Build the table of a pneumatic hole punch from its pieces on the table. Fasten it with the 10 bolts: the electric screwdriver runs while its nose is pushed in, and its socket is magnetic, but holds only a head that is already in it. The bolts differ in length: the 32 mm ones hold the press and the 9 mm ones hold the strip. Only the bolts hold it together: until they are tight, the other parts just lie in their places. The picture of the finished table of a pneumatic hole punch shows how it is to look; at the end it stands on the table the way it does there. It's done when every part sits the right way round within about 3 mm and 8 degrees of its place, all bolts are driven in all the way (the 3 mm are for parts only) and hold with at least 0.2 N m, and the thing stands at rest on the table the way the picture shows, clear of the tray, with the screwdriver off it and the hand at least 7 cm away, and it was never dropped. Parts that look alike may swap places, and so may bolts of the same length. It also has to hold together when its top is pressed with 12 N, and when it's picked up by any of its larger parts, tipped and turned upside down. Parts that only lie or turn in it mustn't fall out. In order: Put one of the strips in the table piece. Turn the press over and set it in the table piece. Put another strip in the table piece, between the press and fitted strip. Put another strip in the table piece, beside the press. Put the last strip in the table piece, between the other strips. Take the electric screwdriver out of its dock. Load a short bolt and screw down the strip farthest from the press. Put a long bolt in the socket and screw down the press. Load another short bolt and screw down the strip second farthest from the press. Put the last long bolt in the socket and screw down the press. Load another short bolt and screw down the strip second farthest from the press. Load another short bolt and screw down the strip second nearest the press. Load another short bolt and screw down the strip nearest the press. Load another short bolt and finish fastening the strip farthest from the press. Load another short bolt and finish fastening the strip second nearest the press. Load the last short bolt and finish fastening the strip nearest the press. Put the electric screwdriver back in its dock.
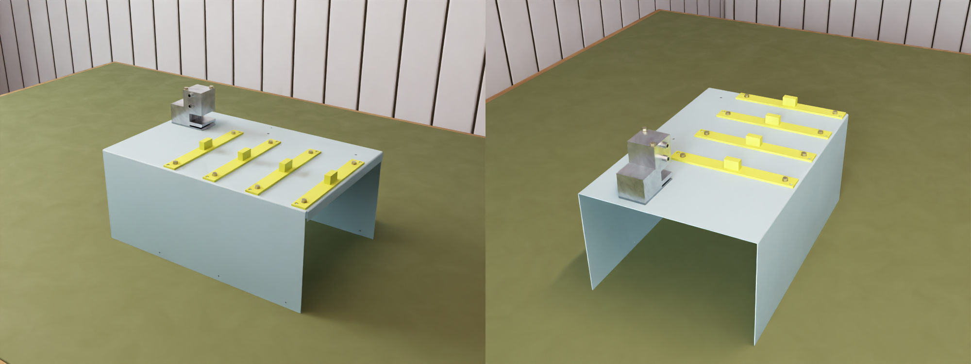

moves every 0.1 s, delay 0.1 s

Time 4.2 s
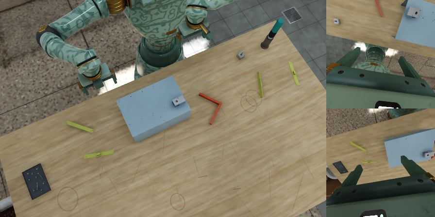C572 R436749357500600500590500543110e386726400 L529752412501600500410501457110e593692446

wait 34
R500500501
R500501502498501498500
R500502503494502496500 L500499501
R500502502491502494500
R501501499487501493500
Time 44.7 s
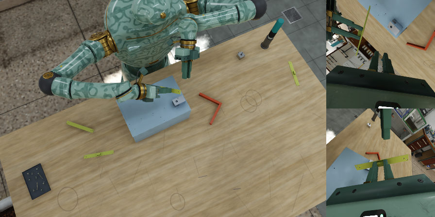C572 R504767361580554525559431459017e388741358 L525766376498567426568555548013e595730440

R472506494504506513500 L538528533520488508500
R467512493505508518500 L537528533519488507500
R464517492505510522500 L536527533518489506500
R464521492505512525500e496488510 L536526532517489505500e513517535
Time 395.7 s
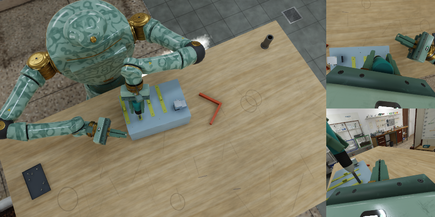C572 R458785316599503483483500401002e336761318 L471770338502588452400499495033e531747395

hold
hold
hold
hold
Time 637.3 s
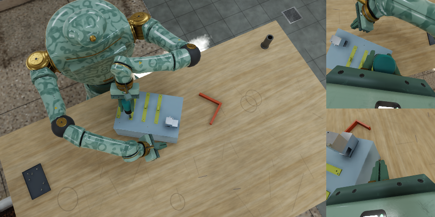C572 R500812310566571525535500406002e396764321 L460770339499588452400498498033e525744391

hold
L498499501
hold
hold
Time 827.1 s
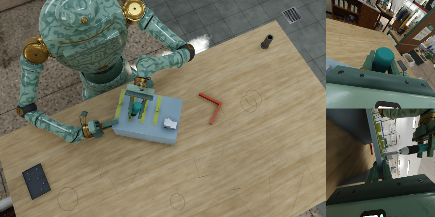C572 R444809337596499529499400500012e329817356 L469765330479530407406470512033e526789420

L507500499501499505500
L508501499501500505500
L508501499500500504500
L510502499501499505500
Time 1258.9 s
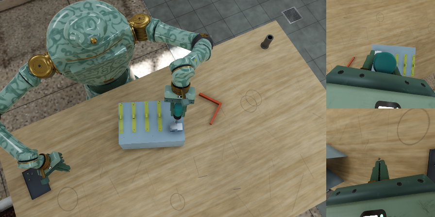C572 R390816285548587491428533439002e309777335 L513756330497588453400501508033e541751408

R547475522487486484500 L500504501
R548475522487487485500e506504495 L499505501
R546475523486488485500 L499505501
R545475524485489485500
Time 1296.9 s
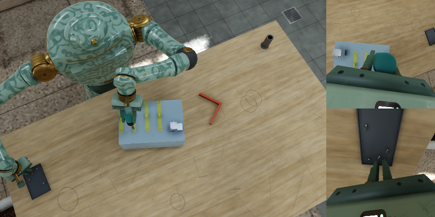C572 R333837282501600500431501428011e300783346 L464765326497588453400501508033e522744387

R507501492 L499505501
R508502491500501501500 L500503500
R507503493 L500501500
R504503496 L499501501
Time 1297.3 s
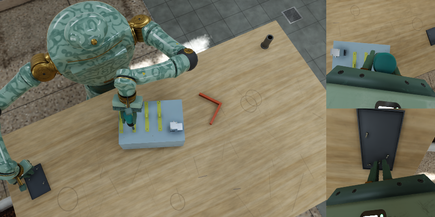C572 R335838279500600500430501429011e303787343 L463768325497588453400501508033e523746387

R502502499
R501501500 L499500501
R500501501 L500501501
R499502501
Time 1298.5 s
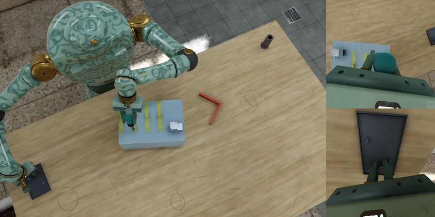C572 R337841278500600500430500429006e305790342 L463769326497588453400501508033e523746386

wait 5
R500499500
R502499498
R506499495
R508499494 L500501500
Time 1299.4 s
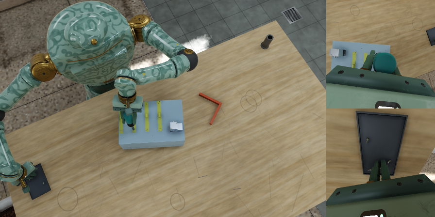C572 R337841277500600500430500429006e306791342 L463769326497588453400501508033e523746386

R507499494
R504500497
R500501500500500500505
hold
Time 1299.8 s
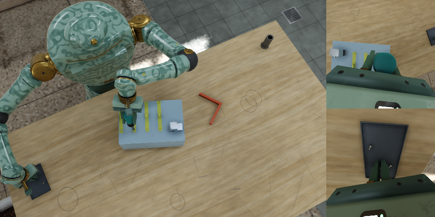C572 R340841275500600501430500429006e308793340 L463769325497588453400501508033e523746386

hold
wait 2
R500499501
R500497501
R500494501500501500500
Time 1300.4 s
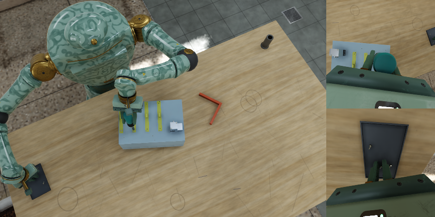C572 R340841275500600501430500429011e308793340 L463769325497588453400501508033e523746386

R500492501500504500500
R499494503500512500500
R497496506500521500500
R496497508500526500500
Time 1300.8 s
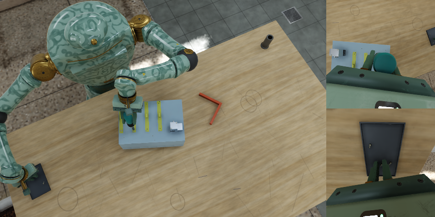C572 R340839276500600501424500435011e307791340 L463769325497588453400501508033e523746386

R496497507500526500500
R498498507500523500500
R498498506500519499500
R498499505500514500500
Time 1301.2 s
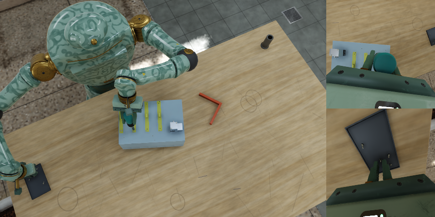C572 R338838279500600500405500467011e304787342 L463769325497588453400501508033e523746386

R499499503500508500500
R499500502500504500500
hold
hold
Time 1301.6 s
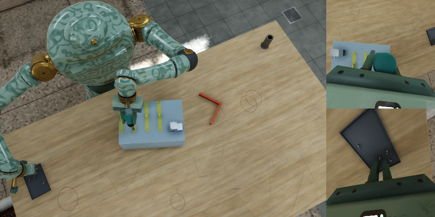C572 R338838281500600500402501482011e303785343 L463769325497588453400501508033e523746386

R500499500
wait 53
R500501500500501500500 L502500501
R501502500500503500500 L504499501
R501502500500504500500 L504499500
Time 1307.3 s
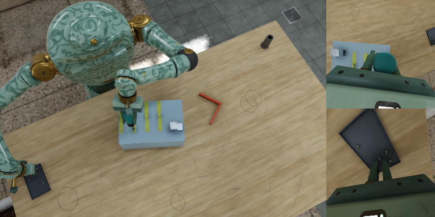C572 R338838280501600500401501483011e303785343 L464768326497588453400500508033e523746387

R500502500500504500500
R500504501 L502498501
R500505501
R500504501 L500499501
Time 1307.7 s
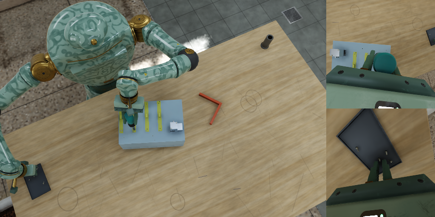C572 R338840280501600500401501487011e303786343 L465769325496588453400500508033e524747387

R500502500 L498499500
R500501500 L497500500
L498500501
R500500501
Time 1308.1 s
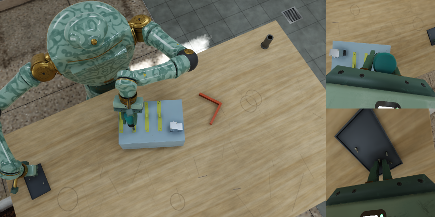C572 R338841280501600500401501487011e303786343 L464769325497589454400501508033e523747386

R500500501
hold
R500499500500500500503
R500500500500500500503
R500500501500500500503
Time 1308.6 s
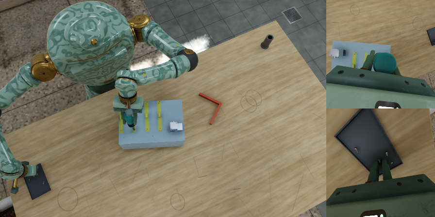C572 R338841280500600500401501487014e303786343 L464769325497588453400501508033e523747386

R500500501499500500494
hold
hold
hold
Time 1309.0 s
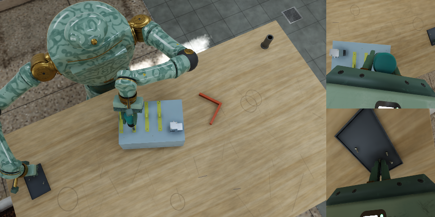C572 R338841280500600500401500487006e303786343 L464769325497588453400501508033e523747386

hold
hold
R500500501500500500494
hold
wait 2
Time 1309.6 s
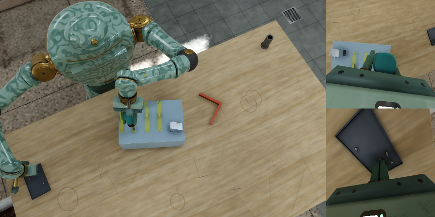C572 R338841280500600500401500487002e303786343 L464769325497588453400501508033e523747386

hold
hold
hold
hold
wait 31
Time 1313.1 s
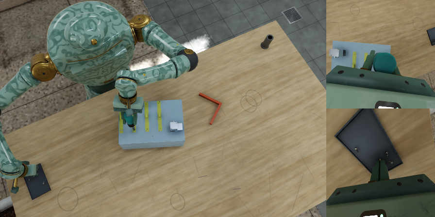C572 R338841280500600500401500487002e303786343 L464769325497588453400501508033e523747386

R500498500
R500495500 L499499501
R503490503500499499500 L499500502
R508485508500497497500 L500500502
R516481515499493493500
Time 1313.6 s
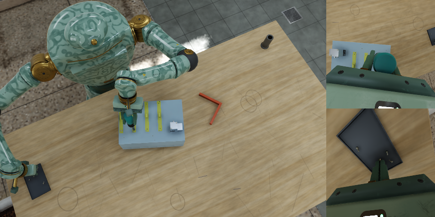C572 R339838281501600500401501486002e302784344 L464770325497588453400501508033e523747387

R524479522499489490500
R531478528498486487500
R536479531497484485500
R538478530497484484500
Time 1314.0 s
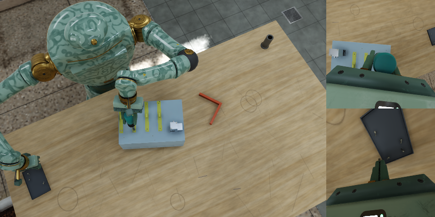C572 R348831289514599499405513472002e298776348 L464770325497588453400501508033e523747387

R540478528496483484500
R542478527494483484500
R543478526493483483500
R544479525492484483500
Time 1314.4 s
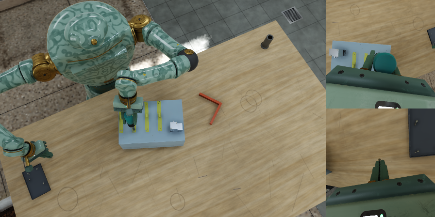C572 R368821303539592498422531446002e295761354 L464770325497588453400501508033e523747387

R546478523491484483500
R548477521490485483500
R549477518489485483500
R549476514488486484500
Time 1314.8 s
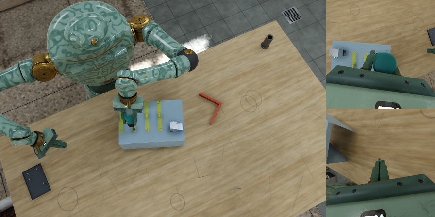C572 R385813311557582497442538428002e295762354 L464770325497588453400501508033e523747387

R549475510488487484500
R549475508487488484500
R549475505487489484500
R550475503486490484500
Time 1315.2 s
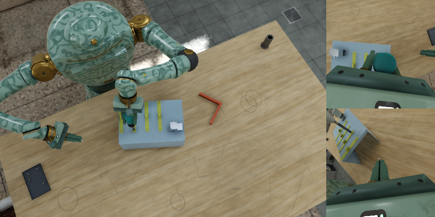C572 R406803316575566497467534412002e299778346 L464770325497588453400501508033e523747387

R551477499485491485500
R551478497485492485500
R550478496485492486500
R548480496486494487500
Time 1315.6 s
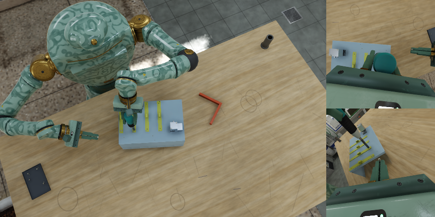C572 R428794315588548497487519403002e316796334 L464770325497588453400501508033e523747387

R547483496488495488500
R542487496491497491500
R533492497494498494500
R523496499496499496500
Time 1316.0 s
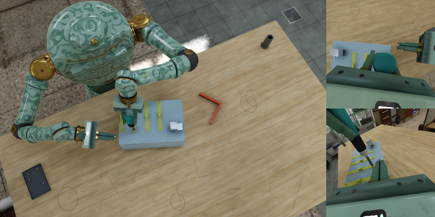C572 R449786313595532498497502400002e339807326 L464770325497588453400501508033e523747387

R514498500
R507500501
hold
hold
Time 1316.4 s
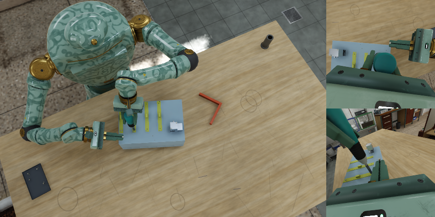C572 R455786313596529498498500400002e343809326 L464770325497588453400501508033e523747387

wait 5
L499499501
L499500501
L499502501
L500504501
L500504501
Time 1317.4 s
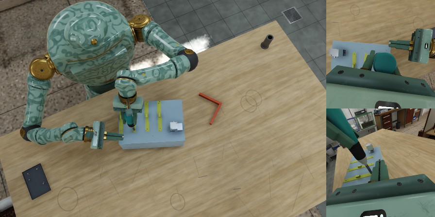C572 R455786313596529498498500400002e343809326 L464770326497588453400501508033e523747387

L500504500
hold
hold
L500503501
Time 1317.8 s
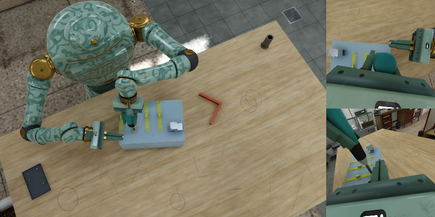C572 R455786313596529498498500400002e343809326 L464771326497588453400501508033e524748387

hold
L500504500
hold
hold
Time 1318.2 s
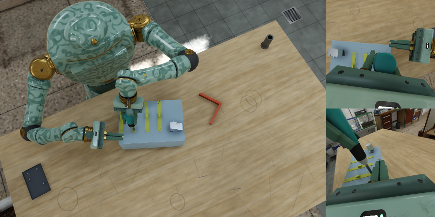C572 R455786313596529498498500400002e343809326 L464771326497588453400501508033e524748387

hold
hold
hold
hold
